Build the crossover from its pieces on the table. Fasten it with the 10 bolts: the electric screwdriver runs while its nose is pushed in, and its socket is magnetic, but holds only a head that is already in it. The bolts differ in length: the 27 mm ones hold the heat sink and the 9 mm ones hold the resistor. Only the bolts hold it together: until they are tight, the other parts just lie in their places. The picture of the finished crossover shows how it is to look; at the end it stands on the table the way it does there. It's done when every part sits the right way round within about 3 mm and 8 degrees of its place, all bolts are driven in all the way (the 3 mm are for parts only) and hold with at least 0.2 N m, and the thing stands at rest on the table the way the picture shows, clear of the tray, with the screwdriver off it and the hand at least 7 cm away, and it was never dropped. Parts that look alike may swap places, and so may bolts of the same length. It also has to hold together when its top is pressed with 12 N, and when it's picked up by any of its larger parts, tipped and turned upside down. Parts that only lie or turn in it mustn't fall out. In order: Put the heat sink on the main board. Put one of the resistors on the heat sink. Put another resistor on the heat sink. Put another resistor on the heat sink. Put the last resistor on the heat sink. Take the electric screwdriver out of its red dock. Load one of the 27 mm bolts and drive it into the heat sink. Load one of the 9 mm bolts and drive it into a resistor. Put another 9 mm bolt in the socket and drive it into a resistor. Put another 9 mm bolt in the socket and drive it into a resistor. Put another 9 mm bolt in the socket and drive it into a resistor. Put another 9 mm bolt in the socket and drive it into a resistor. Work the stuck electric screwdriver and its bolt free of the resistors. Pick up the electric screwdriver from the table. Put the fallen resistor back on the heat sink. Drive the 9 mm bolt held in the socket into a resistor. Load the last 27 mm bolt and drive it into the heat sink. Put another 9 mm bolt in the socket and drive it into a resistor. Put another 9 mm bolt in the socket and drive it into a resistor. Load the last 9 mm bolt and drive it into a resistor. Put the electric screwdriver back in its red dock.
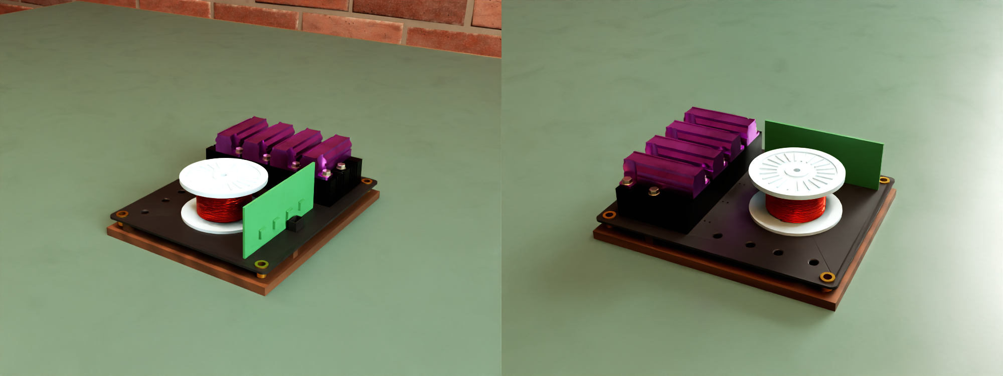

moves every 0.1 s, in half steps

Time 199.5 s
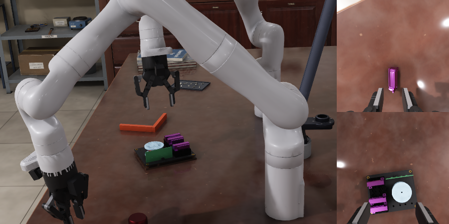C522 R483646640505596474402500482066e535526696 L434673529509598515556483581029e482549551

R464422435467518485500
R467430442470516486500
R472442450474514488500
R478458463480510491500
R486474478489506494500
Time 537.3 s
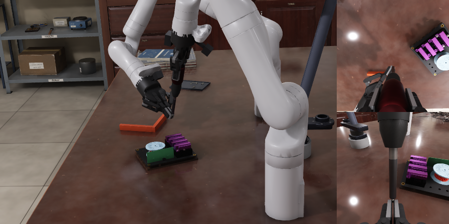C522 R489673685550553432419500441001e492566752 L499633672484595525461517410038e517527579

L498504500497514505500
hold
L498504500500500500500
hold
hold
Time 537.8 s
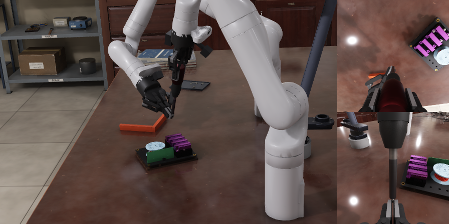C522 R489673685550553432419500441001e492566752 L499634672484595525451515414038e517527579

hold
hold
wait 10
R500496500 L498504498500496500500
L498504498504484497500
R502498500 L498504500505470493500e504498501
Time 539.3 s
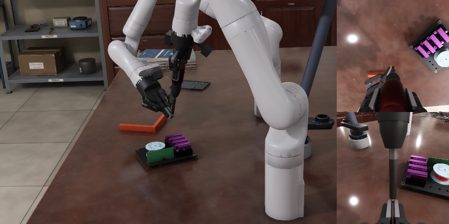C522 R489673685550553432419500441001e492566752 L499633672484595525455516412038e517527579

R502498498 L498504500507462491500
R501498496 L498504500507460491500
R499498496 L500502498509460491500
R500496498 L500502500507460491500
R500496500 L498502502507460491500
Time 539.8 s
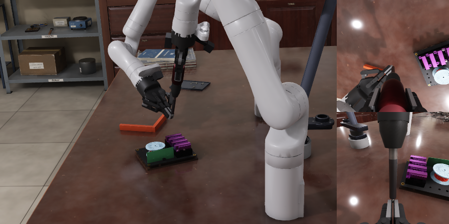C522 R489673685550553432419500441001e492566751 L499633672484595526488524404038e520526579

R500496502 L498504502509460491500
R500498502 L498504500509460491500
R502498500 L500504500509460491500
L500504500507462491500
R503498495 L500502500506460489500
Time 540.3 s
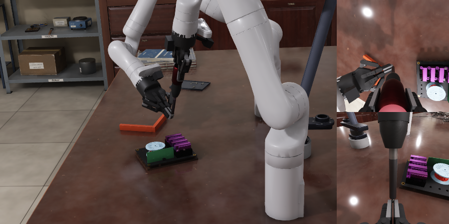C522 R489673685550553432419500441001e492566752 L499634672484595527527530409038e524524580

R499498496 L498502500506460489500
L500502500507460491500
L500502500509460491500
L500502500509462491500
L498502502505476493500
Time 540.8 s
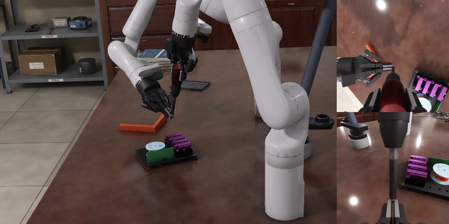C522 R489673685550553432419500441001e492566751 L499633672483595527558532425038e527523581

L500502502502490498500
hold
hold
hold
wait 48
R500498500498500500514
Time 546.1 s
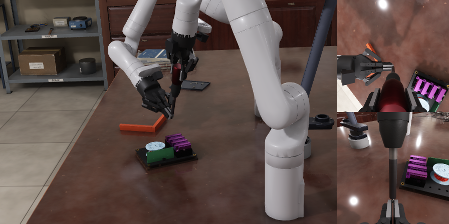C522 R489673685550553432419500441001e492566751 L499633672483595526560531426038e528523581

R500498500498500500507
hold
hold
hold
R499500504 L502492498
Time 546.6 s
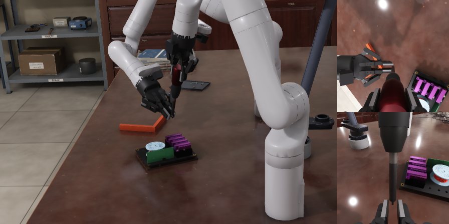C522 R489673685550552431420499441013e492567752 L499634672483595527560531426038e527523582

R495496509 L503488495e498498490
R493492521504500499500 L504484489500500500500
R494490537508502501503e512482500 L507484481498500498500
R499492559512504502503 L506486471493500495500
R504496576516506502503 L504492461489500492500
